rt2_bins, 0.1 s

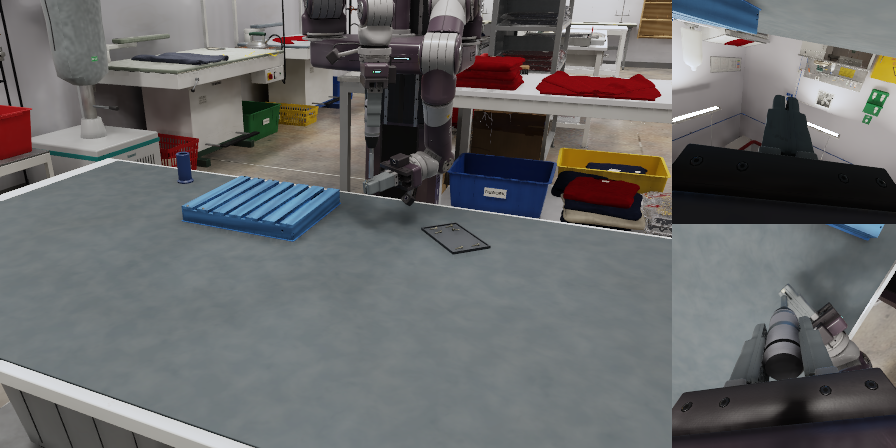R 457 102 270, 1 -1 -100, -89 -45 0, 33. L 452 98 111, 86 -50 -14, 50 86 -1, 2. Base. Camera 1628 515 532, -85 -36 -38, -39 92 0

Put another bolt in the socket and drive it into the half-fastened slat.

0 128 127 128 128 128 128 255 128 128 128 128 128 128 255 128 128 128
